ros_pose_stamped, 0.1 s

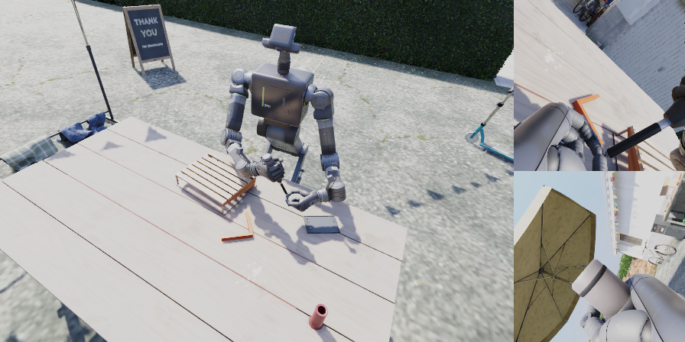R 491 220 314, -42 75 51, 90 42 11, 0, tips 36 63 103, 20 35 71, 6 34 71, -9 29 67, -21 28 66. L 479 236 122, -7 -99 -13, -97 4 22, 0, tips 18 -41 106, 19 -53 108, 6 -45 63, -10 -43 56, -22 -42 51. Base. Camera 1292 431 948, -70 -29 -65, -42 90 5
right_pose: {position: {x: 0.4907, y: 0.2199, z: 0.3141}, orientation: {x: -0.223, y: -0.442, z: -0.489, w: 0.718}}
right_gripper: {position: 0.0000}
right_thumb: {thumb_x: 0.0359, thumb_y: 0.0627, thumb_z: 0.1031}
right_index: {index_x: 0.0197, index_y: 0.0350, index_z: 0.0713}
right_middle: {middle_x: 0.0061, middle_y: 0.0335, middle_z: 0.0711}
right_ring: {ring_x: -0.0088, ring_y: 0.0292, ring_z: 0.0675}
right_little: {little_x: -0.0209, little_y: 0.0282, little_z: 0.0662}
left_pose: {position: {x: 0.4791, y: 0.2358, z: 0.1218}, orientation: {x: 0.571, y: -0.487, z: 0.393, w: 0.530}}
left_gripper: {position: 0.0000}
left_thumb: {thumb_x: 0.0182, thumb_y: -0.0409, thumb_z: 0.1061}
left_index: {index_x: 0.0192, index_y: -0.0532, index_z: 0.1076}
left_middle: {middle_x: 0.0065, middle_y: -0.0450, middle_z: 0.0628}
left_ring: {ring_x: -0.0098, ring_y: -0.0427, ring_z: 0.0560}
left_little: {little_x: -0.0220, little_y: -0.0418, little_z: 0.0512}
base: {forward: 0.0000, left: 0.0000, turn_left: 0.000}

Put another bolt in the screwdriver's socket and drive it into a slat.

right_pose: {position: {x: 0.4901, y: 0.2206, z: 0.3141}, orientation: {x: -0.225, y: -0.443, z: -0.488, w: 0.718}}
right_thumb: {thumb_x: 0.0339, thumb_y: 0.0657, thumb_z: 0.1014}
right_index: {index_x: 0.0216, index_y: 0.0451, index_z: 0.0545}
right_middle: {middle_x: 0.0058, middle_y: 0.0425, middle_z: 0.0581}
right_ring: {ring_x: -0.0098, ring_y: 0.0431, ring_z: 0.0525}
right_little: {little_x: -0.0215, little_y: 0.0390, little_z: 0.0466}
left_pose: {position: {x: 0.4803, y: 0.2348, z: 0.1239}, orientation: {x: 0.571, y: -0.488, z: 0.394, w: 0.530}}
left_thumb: {thumb_x: 0.0191, thumb_y: -0.0467, thumb_z: 0.1030}
left_index: {index_x: 0.0201, index_y: -0.0473, index_z: 0.1043}
left_middle: {middle_x: 0.0064, middle_y: -0.0453, middle_z: 0.0635}
left_ring: {ring_x: -0.0099, ring_y: -0.0428, ring_z: 0.0556}
left_little: {little_x: -0.0217, little_y: -0.0419, little_z: 0.0513}
base: {forward: -0.0001, left: 0.0000, turn_left: 0.000}
